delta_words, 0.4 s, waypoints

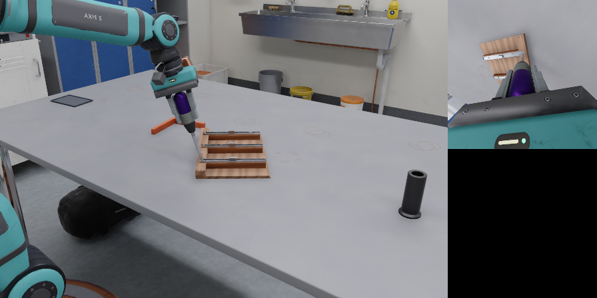R -100 370 1046, 27 96 1, -96 27 -1, 35. Base. Camera 526, 0 41 91, 100 1 0

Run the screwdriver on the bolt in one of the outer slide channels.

R left 14 down 4 tipright 6 close 35
